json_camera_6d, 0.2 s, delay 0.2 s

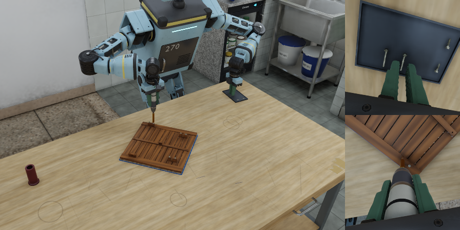R -101 -65 1791, -2 82 57, -82 31 -48, 31. L 376 -141 2171, -3 82 57, 47 51 -72, 12. Base. Camera 1143, 3 -82 -57
{"right": {"position": [-0.101, -0.065, 1.791], "rotation": [0.574, 0.473, -0.669, -0.819, 0.310, -0.483], "gripper": 0.031}, "left": {"position": [0.376, -0.141, 2.171], "rotation": [0.880, -0.252, 0.403, 0.474, 0.513, -0.716], "gripper": 0.012}, "base": [0.000, 0.000, 0.000]}

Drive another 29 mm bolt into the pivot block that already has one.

{"right": {"position": [-0.102, -0.063, 1.792], "rotation": [0.571, 0.470, -0.673, -0.821, 0.311, -0.479], "gripper": 0.001}, "left": {"position": [0.376, -0.141, 2.171], "rotation": [0.880, -0.252, 0.403, 0.475, 0.512, -0.716], "gripper": 0.012}, "base": [0.000, 0.000, 0.000]}
